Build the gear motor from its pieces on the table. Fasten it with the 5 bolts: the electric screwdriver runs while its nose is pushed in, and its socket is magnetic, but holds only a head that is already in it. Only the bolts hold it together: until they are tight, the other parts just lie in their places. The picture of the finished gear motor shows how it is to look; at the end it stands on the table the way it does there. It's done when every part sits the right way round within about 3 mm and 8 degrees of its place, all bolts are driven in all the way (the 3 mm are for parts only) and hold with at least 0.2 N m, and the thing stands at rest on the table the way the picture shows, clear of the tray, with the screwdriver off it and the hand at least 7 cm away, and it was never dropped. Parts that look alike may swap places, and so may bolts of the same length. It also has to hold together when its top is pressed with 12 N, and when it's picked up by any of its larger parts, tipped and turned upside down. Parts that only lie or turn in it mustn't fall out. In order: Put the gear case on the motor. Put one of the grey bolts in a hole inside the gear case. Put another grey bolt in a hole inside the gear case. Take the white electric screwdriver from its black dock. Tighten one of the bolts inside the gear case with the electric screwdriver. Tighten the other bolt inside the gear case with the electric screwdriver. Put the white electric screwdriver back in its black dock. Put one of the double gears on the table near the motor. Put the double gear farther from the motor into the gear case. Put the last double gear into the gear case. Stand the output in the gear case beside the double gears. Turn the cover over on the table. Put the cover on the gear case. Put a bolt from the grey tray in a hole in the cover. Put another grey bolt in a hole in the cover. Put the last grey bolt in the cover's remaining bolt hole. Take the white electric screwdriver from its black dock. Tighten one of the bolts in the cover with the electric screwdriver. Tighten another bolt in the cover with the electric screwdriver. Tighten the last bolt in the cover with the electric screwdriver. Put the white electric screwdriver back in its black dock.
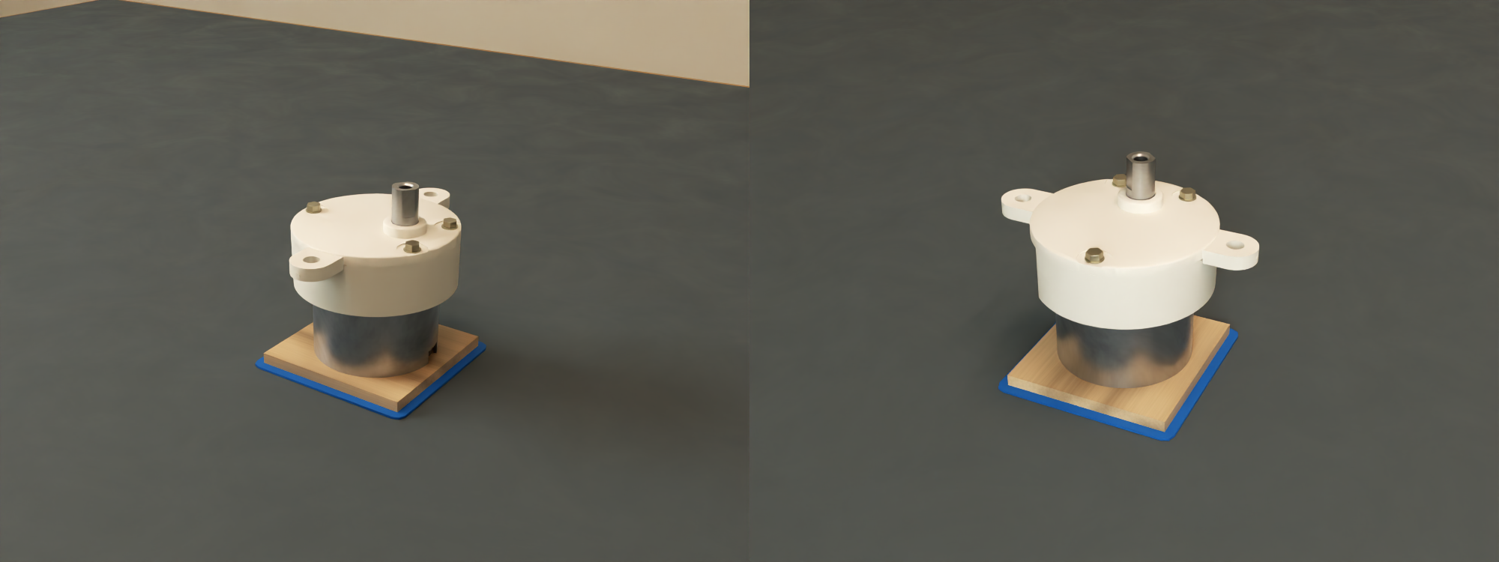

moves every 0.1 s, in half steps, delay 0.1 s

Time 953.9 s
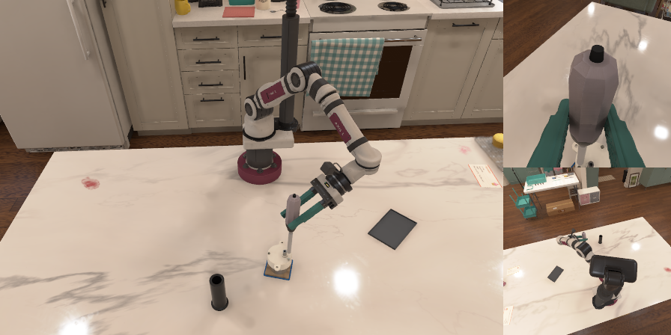C540 R516684413420551469463499593032

R501528502
R501524502
hold
hold
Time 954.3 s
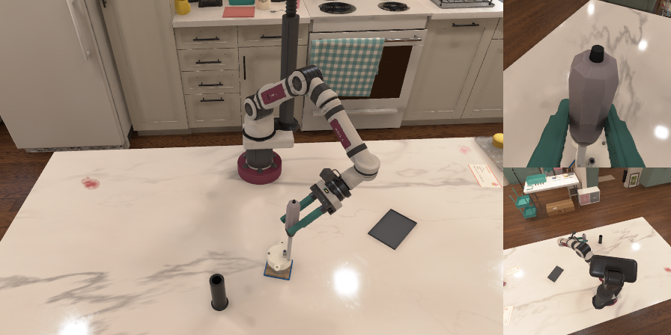C540 R516689414420551469464499593032

hold
R500500500
hold
hold
hold
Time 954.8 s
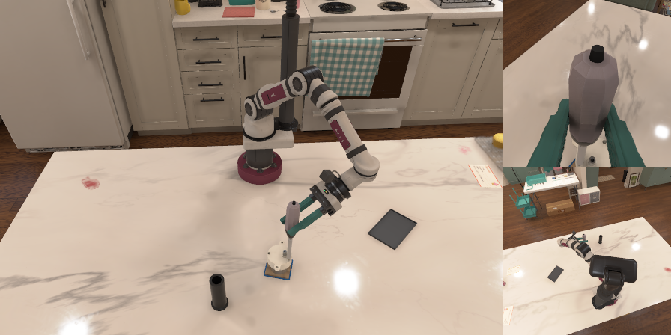C540 R516690413420551469463499593032

hold
R503496500
hold
hold
R502498499
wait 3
